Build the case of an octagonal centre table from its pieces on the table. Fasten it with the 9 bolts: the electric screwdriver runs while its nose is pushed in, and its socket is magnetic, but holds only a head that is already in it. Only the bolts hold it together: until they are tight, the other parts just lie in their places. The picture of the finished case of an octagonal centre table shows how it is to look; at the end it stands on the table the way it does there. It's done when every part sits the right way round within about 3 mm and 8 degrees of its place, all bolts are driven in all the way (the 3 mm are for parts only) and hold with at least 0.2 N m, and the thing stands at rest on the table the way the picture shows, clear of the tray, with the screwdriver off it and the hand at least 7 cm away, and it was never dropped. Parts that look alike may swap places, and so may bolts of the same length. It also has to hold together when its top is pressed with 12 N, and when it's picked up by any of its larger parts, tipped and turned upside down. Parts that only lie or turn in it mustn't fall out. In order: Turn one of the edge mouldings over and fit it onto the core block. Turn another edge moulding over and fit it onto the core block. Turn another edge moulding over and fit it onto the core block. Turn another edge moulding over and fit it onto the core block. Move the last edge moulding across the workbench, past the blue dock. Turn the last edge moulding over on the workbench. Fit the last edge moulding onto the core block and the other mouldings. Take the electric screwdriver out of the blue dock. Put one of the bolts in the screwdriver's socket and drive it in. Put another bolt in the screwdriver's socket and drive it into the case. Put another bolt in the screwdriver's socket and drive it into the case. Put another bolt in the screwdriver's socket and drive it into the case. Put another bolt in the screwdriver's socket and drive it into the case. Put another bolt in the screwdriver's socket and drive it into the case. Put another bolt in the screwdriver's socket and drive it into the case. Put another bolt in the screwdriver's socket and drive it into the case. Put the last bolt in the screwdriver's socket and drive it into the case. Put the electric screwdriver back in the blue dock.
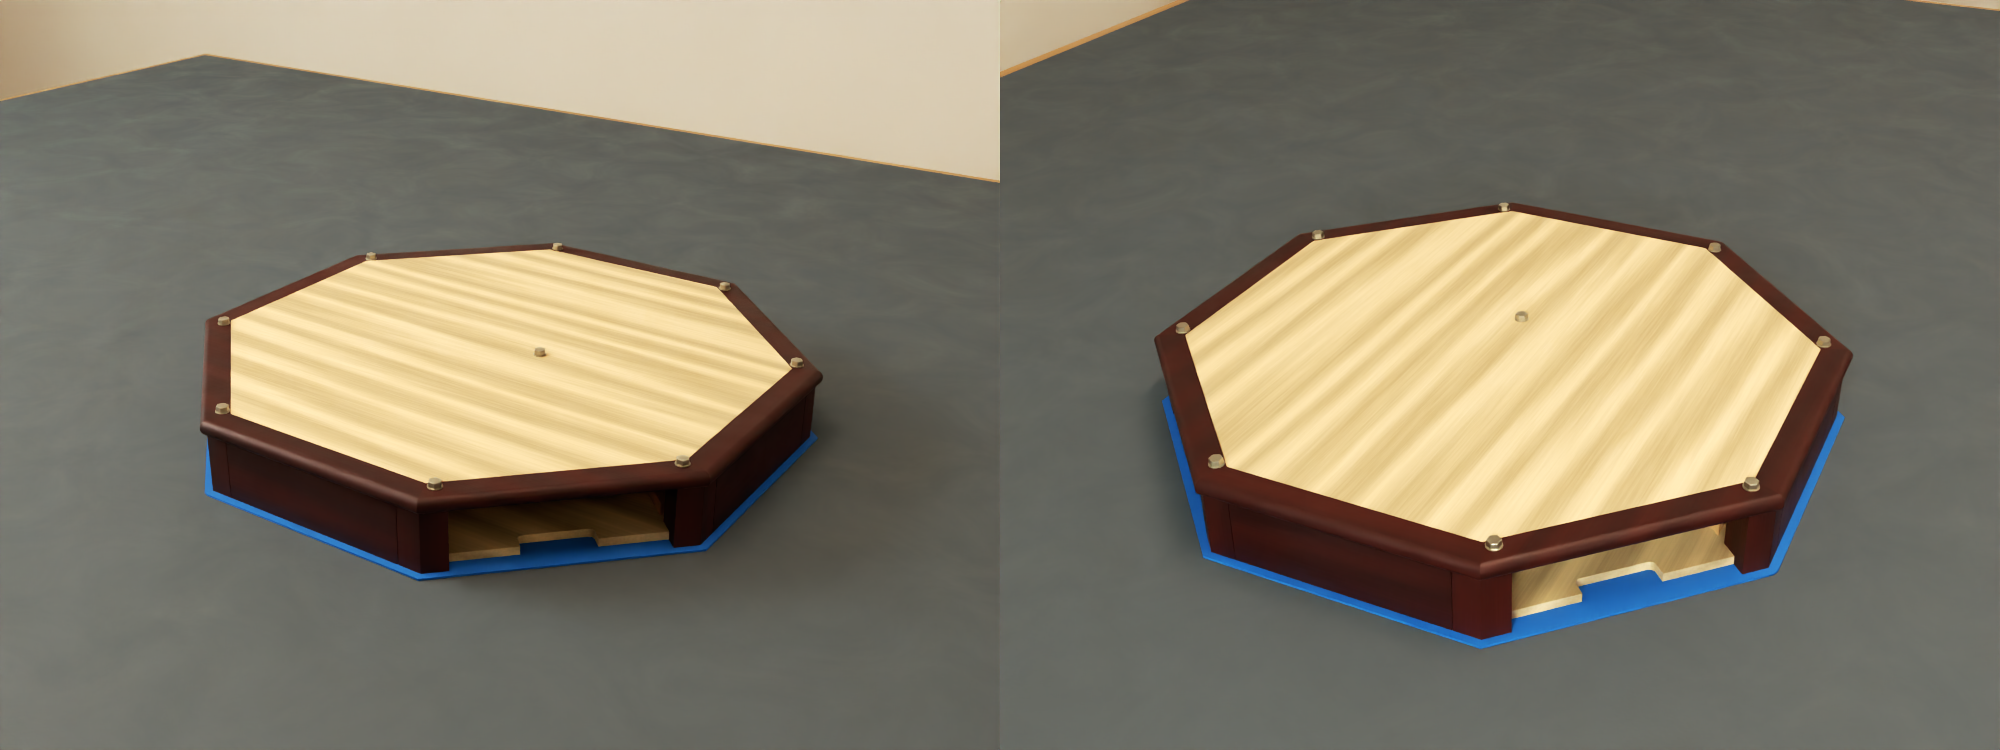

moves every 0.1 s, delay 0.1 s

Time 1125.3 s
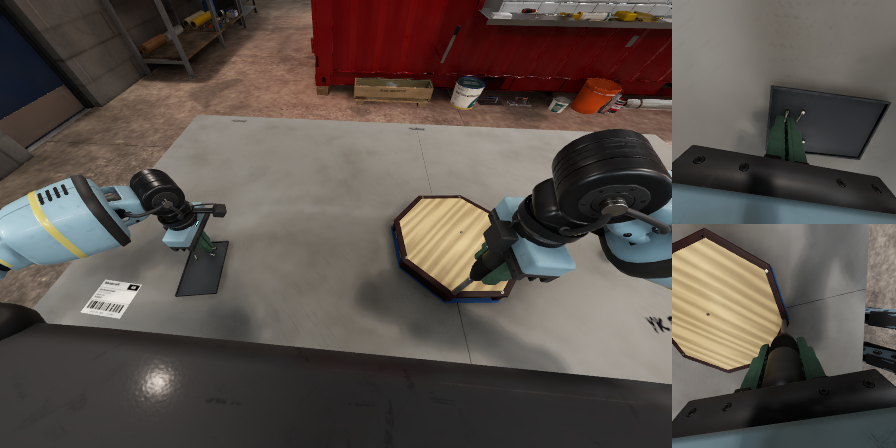C554 R568596292500600501492501400036e633563255 L416636325499600500498500400001e370565266 E505554

hold
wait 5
Re497511499
hold
hold
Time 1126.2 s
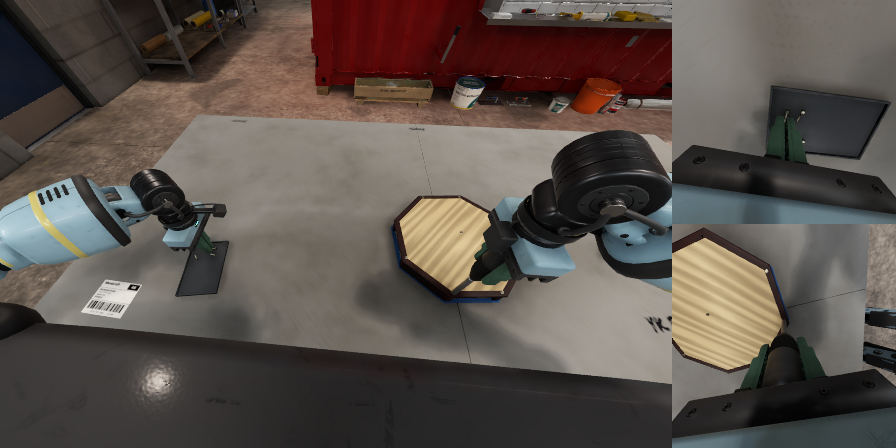C554 R568596292500600501492501400036e632565255 L416636325499600500498500400001e370565266 E505554

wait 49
L500500500
R500503500 L501498500500500499500
R500501500e502494500 L503495500500500498500
R500499499 L508490500500500496500
